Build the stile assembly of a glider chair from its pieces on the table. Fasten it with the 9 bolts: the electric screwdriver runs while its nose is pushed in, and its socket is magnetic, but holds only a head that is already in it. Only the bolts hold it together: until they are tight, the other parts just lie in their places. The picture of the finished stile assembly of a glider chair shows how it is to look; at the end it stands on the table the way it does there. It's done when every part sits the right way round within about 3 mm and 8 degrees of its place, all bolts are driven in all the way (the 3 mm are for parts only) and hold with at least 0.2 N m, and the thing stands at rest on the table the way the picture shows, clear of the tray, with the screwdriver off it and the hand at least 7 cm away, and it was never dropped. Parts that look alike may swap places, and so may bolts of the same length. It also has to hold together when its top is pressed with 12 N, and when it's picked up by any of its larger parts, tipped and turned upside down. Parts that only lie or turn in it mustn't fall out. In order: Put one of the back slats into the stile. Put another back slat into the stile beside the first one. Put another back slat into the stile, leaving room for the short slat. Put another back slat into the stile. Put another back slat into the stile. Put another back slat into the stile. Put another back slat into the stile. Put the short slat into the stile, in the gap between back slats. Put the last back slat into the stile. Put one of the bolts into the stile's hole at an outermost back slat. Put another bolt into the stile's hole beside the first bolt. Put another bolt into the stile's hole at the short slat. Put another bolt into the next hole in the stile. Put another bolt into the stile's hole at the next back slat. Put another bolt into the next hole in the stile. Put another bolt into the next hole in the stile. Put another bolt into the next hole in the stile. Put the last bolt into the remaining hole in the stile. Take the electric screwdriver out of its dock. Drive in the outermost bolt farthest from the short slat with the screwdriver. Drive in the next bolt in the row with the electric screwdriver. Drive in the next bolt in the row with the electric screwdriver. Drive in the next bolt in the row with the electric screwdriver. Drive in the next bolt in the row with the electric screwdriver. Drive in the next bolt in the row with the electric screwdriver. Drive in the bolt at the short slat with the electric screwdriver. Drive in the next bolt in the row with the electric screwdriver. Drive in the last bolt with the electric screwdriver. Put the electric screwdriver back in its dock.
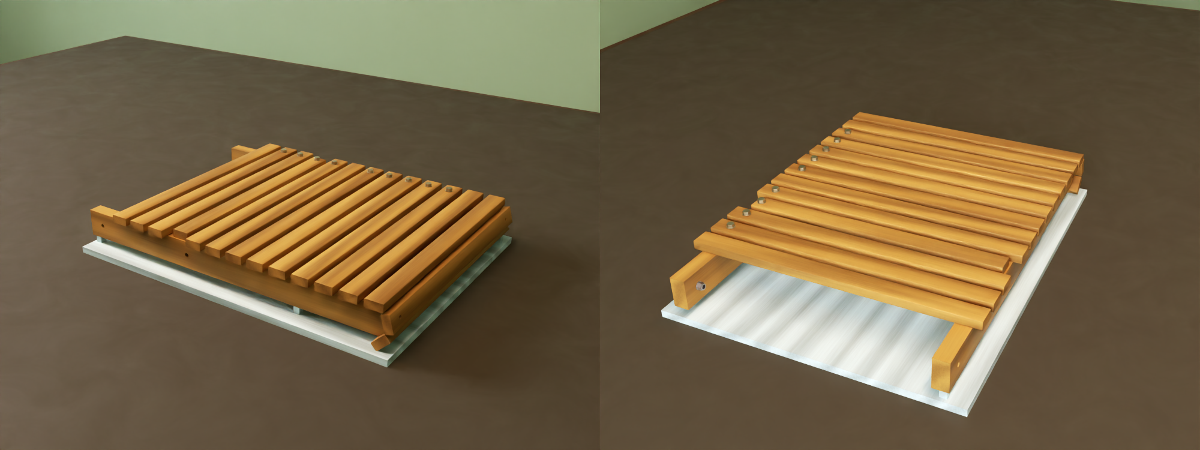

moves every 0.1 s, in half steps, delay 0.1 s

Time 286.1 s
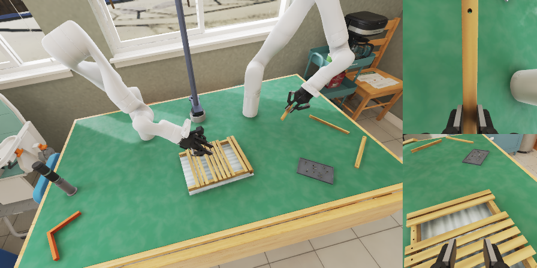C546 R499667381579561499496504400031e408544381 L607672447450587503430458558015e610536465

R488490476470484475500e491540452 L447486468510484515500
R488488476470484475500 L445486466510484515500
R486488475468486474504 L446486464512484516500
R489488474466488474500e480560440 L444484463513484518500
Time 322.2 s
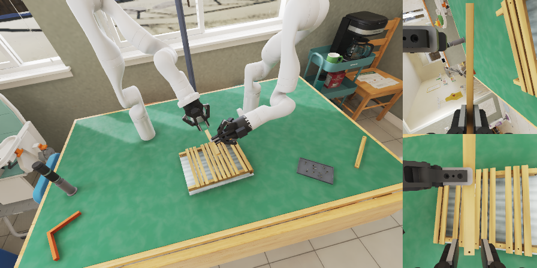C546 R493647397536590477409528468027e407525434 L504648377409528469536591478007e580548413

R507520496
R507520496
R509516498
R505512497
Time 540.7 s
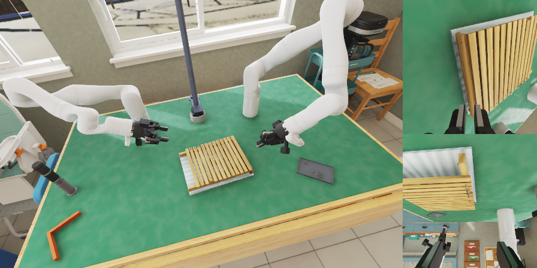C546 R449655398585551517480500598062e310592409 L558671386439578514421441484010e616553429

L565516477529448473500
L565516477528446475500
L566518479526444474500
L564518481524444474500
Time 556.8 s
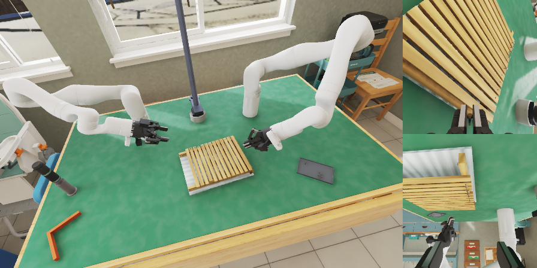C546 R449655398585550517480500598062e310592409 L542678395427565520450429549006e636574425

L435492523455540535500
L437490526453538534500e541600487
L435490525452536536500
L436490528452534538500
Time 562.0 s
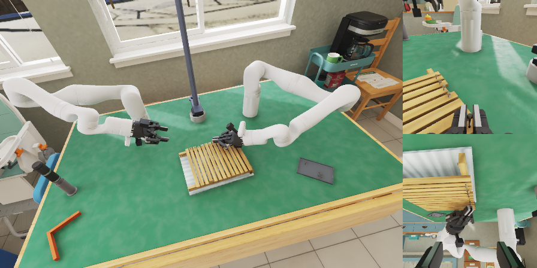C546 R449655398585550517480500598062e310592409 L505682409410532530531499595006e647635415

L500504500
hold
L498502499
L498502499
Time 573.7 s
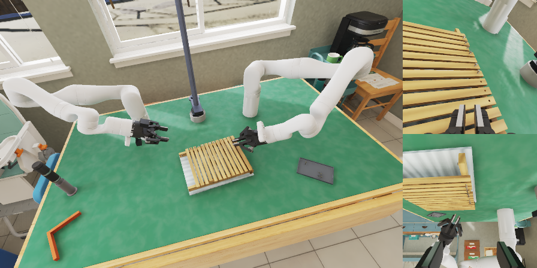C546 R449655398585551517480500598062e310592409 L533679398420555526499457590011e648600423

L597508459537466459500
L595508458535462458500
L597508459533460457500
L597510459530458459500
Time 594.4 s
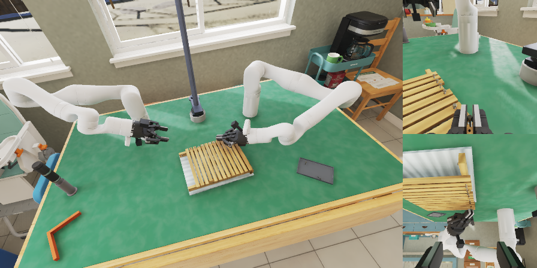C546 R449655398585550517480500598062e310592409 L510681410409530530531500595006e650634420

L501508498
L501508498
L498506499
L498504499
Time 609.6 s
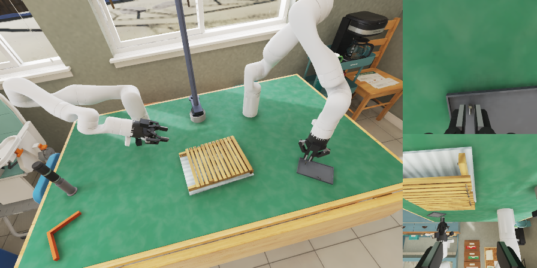C546 R449655398585550517480500598062e310592409 L614692379496600493584500446010e585548415

L501516498
L501510498
L498510499
hold
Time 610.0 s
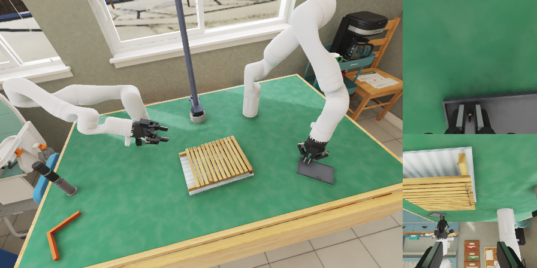C546 R449655398585550517480500598062e310592409 L614696379496600493584500446010e586550413

L498504499
hold
hold
hold
L498504499500500500500
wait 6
L498504499500500500495
L498504499500500500495
L498504499500500500495
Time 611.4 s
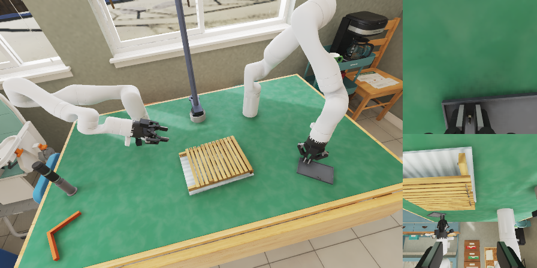C546 R449655398585550517480500598062e310592409 L614696379496600493584500446010e586550413

hold
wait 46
L499502502
L499496502
L499488502
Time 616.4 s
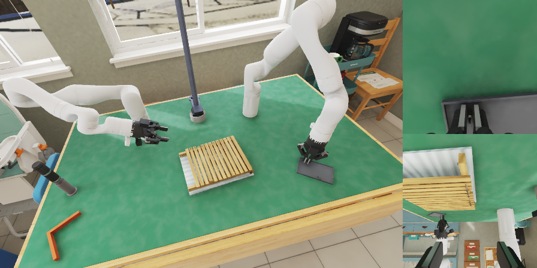C546 R449655398585550517480500598062e310592409 L614696379496600493584499446006e586550413

L496476499499504502500
L492472500499512502500
L486470504501522504500
L477472508500532506500
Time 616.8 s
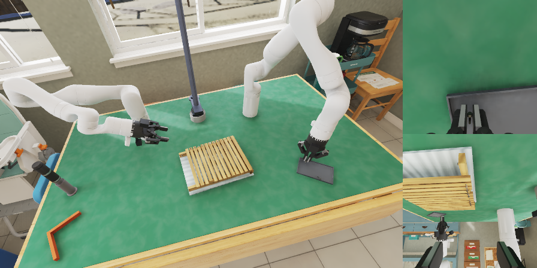C546 R449655398585550517480500598062e310592409 L613692379495600493582500443006e585548415

L466474509500544508500
L457480513499554512500e523486529
L454488516496560513500
L453492518496562515500
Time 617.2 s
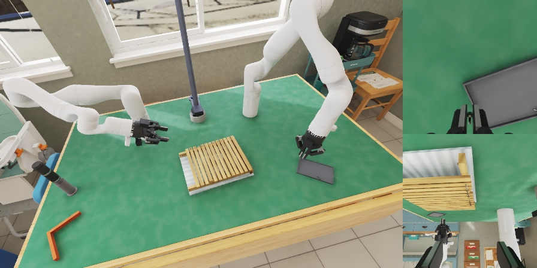C546 R449655398585550517480500598062e310592409 L606687381488599496561504421006e587545421

L449492517494564515500
L454492516492562514500
L453492518489560516500e536502519
L453494518489558518500
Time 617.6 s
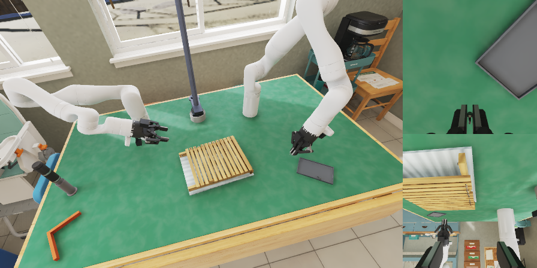C546 R449655398585550517480500598062e310592409 L596685385477597500519504402006e593544425

L453494518489558518500
L452494513486558519500
L455494512484558520500
L454496514482556520500
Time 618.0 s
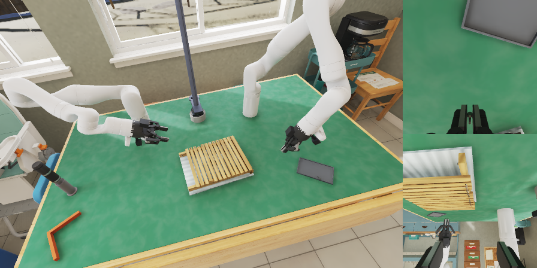C546 R449655398585550517480500598062e310592409 L586683388466594504476495403006e600545427

L454494516480556519500
L452494515477556521500
L452494513475556522500
L449494517474556524500
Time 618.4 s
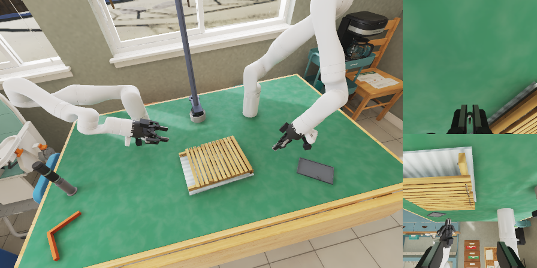C546 R449655398585550517480500598062e310592409 L577682391455589507441476423006e607547429

L449492517474556524500
L449492519472556525500e554530509
L449492519468554526500
L449492517465554527500
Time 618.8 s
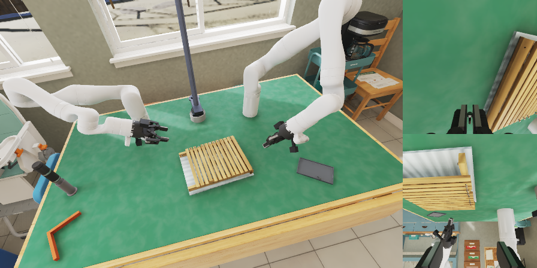C546 R449655398585550517480500598062e310592409 L566681395444582512422453459006e616552430

L448492514465552529500
L449492517465552529500
L449490517463550529500
L449490517460548530500
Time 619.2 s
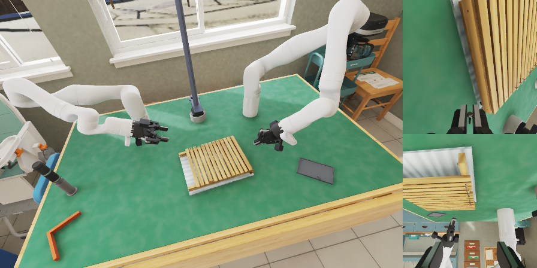C546 R449655398585550517480500598062e310592409 L555679398434573516426433505006e627560431

L449492517460546530500
L449492519458544532500
L447490518456542531500
L451492519455540533500
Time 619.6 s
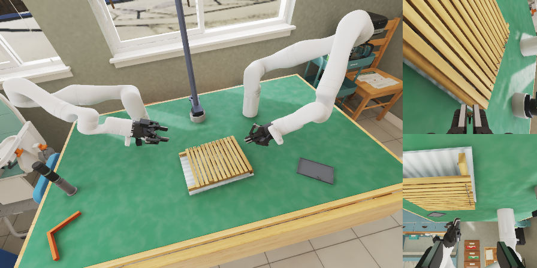C546 R449655398585550517480500598062e310592409 L544677402425563520451427548006e638572430

L451492517455540533500
L452492515453538532500
L448490516451536534500
L449492519451534534500
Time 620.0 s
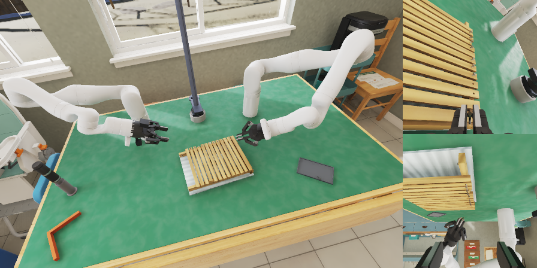C546 R449655398585550517480500598062e310592409 L534676406418552524487442580006e647589429

L449492517451530534500
L452494515453528532500
L459500513458524530500
L465506513466518524500
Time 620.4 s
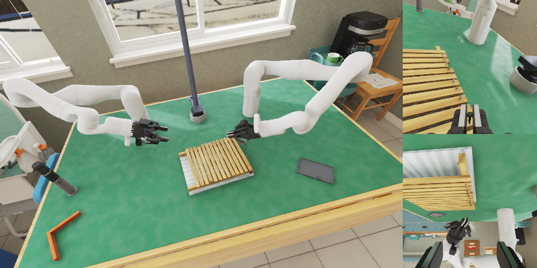C546 R449655398585550517480500598062e310592409 L523674409413541527518475595006e653609427

L470512510474514520500
L477516508484508512500
L484520504492504506500
L491522504495502503500
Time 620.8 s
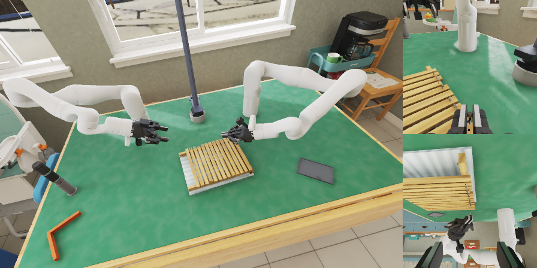C546 R449655398585550517480500598062e310592409 L517677411410533529530498595006e653624424

L495520503
L499514502
L500510500
hold
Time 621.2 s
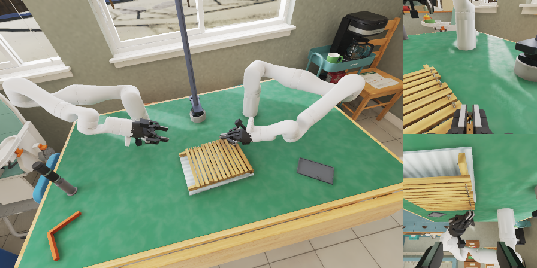C546 R449655398585550517480500598062e310592409 L516681412410533530531500595006e653628423

hold
hold
hold
hold
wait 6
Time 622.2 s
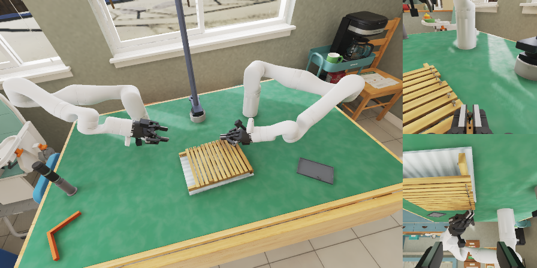C546 R449655398585550517480500598062e310592409 L516681412410533529531500595006e653629423

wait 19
L500502500
L500504500
L500508500
L500508500
L500508500
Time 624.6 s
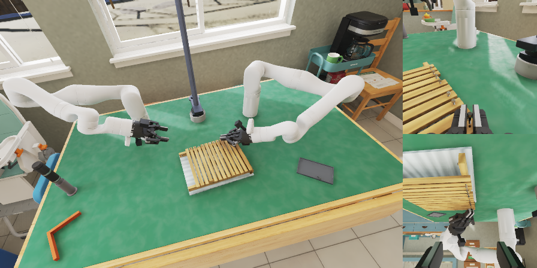C546 R449655398585550517480500598062e310592409 L516682412410533529531500595006e653629423

L500506500
L500504500
L500504500
hold
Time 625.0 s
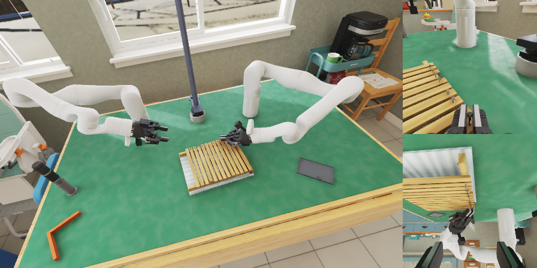C546 R449655398585550517480500598062e310592409 L516683412410533529531500595006e653630423

L500502500
L500502500
hold
L500504500
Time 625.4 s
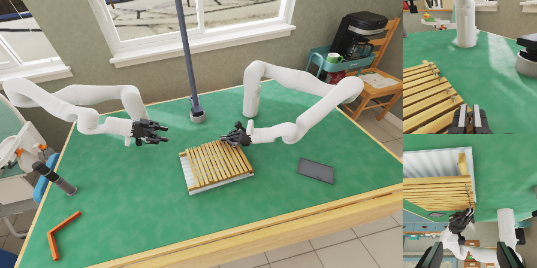C546 R449655398585550517480500598062e310592409 L516684412410533529531500595006e653631423

hold
L500504500
hold
L500502500
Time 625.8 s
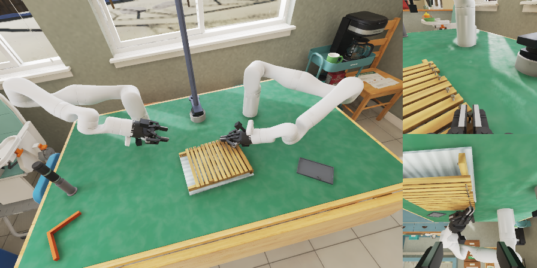C546 R449655398585550517480500598062e310592409 L516685412410533529531500595006e653631423

hold
hold
hold
hold
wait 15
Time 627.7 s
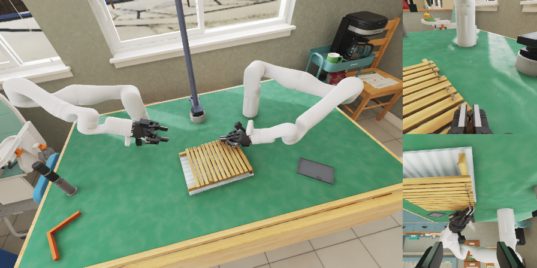C546 R449655398585550517480500598062e310592409 L516685412410533529531500595006e653631423

hold
hold
hold
hold
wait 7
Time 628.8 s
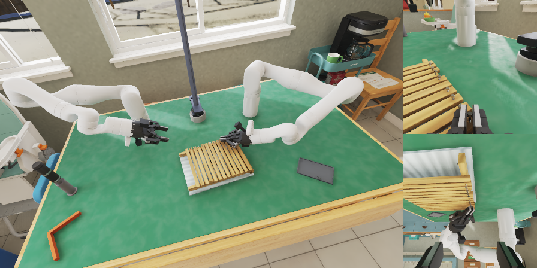C546 R449655398585550517480500598062e310592409 L516685412410533529531500595006e653631423

hold
hold
hold
hold
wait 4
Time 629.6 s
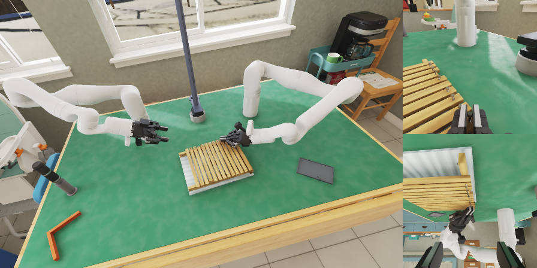C546 R449655398585550517480500598062e310592409 L516685412410533529531500595006e653631423

hold
hold
hold
hold
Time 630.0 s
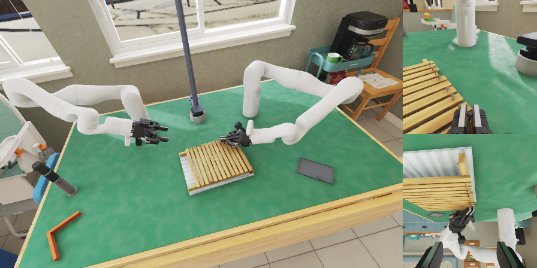C546 R449655398585550517480500598062e310592409 L516685412410533529531500595006e653631423

hold
hold
hold
hold
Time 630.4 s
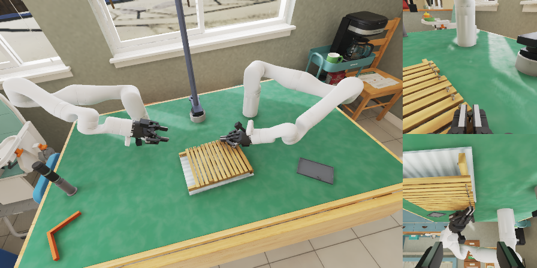C546 R449655398585550517480500598062e310592409 L516685412410533529531500595006e653631423

hold
hold
hold
hold
